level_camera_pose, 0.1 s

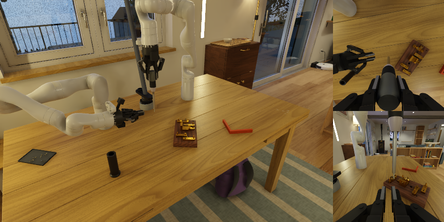R -156 512 928, 82 14 56, 56 0 -83, 10. L -79 326 965, 0 100 -2, 90 0 43, 31. Camera 687, -1 48 88, 100 3 0
R461628482582514556556500417010 L480581491500600498590500543031

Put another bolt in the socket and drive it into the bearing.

R453629479582524553554500416009 L492585492500600498590501543000
